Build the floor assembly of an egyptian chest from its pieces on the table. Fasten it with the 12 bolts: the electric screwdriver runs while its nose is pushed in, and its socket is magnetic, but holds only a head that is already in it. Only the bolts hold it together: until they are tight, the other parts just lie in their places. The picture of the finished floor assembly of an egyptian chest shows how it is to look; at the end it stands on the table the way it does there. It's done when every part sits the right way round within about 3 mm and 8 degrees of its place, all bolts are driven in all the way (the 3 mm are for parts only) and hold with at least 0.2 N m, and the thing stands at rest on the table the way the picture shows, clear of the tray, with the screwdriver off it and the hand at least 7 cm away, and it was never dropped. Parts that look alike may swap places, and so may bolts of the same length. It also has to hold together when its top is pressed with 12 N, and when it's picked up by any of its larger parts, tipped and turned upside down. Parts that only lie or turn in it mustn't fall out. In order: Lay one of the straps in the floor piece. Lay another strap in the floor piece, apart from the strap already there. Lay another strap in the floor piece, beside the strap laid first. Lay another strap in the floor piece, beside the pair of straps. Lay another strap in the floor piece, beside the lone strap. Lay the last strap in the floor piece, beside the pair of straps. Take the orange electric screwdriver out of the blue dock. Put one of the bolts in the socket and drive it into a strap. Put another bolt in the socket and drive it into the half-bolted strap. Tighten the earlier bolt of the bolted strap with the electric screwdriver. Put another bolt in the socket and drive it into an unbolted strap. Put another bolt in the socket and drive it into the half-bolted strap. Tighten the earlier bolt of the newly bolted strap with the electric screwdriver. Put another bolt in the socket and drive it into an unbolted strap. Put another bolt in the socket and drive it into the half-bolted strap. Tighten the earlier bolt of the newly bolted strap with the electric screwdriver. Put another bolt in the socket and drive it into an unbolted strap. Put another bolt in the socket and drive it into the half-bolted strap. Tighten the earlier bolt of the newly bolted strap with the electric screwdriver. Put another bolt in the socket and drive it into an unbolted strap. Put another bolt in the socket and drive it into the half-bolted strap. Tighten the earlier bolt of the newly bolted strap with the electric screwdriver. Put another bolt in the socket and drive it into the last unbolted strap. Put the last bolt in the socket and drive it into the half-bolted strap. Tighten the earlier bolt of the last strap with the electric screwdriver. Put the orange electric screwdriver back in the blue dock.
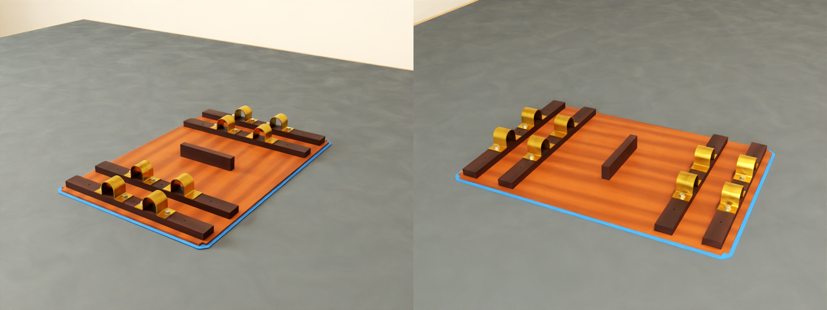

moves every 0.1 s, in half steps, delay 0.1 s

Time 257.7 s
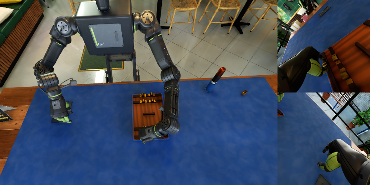C557 R403674323500600500520500402023t516520624i515574626m507543574r490540566l479539559e349660395 L505699303501600500600499503007t515469624i515437625m506456566r490458558l478459553e541652373

Lt500511500i500489500m500500502r500500502l500500502
Li500491500m500502504r500500503
Lm500501504r500500504l501503503
Lm500500506l501502503
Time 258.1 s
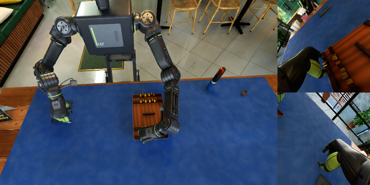C557 R403674323500600500520500402023t516520624i515574626m507543574r490540566l479539559e349660395 L505699303501600500600499503020t514477624i515428625m506456568r490459560l478459554e541652373

Lr500500502l500501504
Lr500500502
Lr500500502l500500502
L500496503m500500501
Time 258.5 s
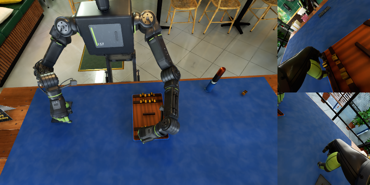C557 R403674323500600500520500402023t516520624i515574626m507543574r490540566l479539559e349660395 L505699303501600500600499503024t514480624i515426625m506456573r490459564l478461559e541652373

L500494503r500501501
L501492501
L501486501r500501501
L500476503
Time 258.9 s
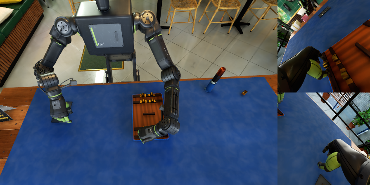C557 R403674323500600500520500402023t516520624i515574626m507543574r490540566l479539559e349660395 L505697303501600500600499503024t514480624i515426625m506456574r490460565l479461559e541651373

L500472503
L501476501
L499482501
L499490501
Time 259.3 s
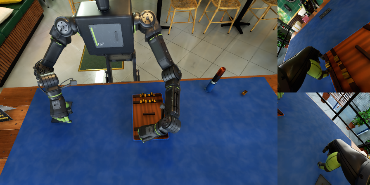C557 R403674323500600500520500402023t516520624i515574626m507543574r490540566l479539559e349660395 L505693303502600500600498503024t514480624i515426625m506456574r490460566l479461559e542650372

hold
hold
L500496503
hold
hold
